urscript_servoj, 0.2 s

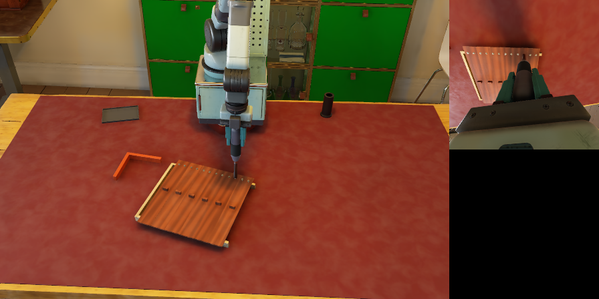R joints -21 26 -13 130 14 24 1, 361 27 191, 3 0 -100, 9 100 0, 34. Camera 1525 58 1129, -77 -4 -64, -5 100 -1
servoj([-0.3591, 0.4589, -0.2318, 2.2631, 0.2363, 0.4230, 0.0209])
rq_move(164)

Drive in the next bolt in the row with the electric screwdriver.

servoj([-0.3563, 0.4626, -0.2294, 2.2651, 0.2385, 0.4180, 0.0188])
rq_move(253)
